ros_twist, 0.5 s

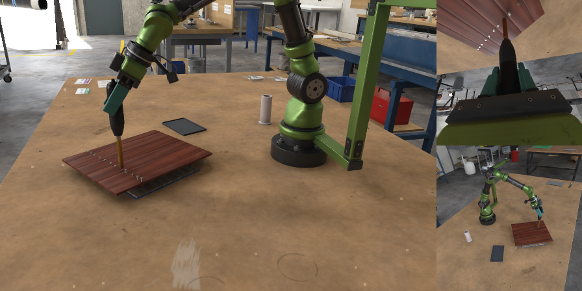R 524 68 205, 54 -1 -84, 0 100 -1, 38. Camera 472 911 459, -22 -89 -40, -97 23 2

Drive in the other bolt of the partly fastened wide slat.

twist: {linear: {x: -0.002, y: 0.002, z: -0.007}, angular: {x: 0.00, y: 0.00, z: 0.00}}
gripper: {position: 0.000}
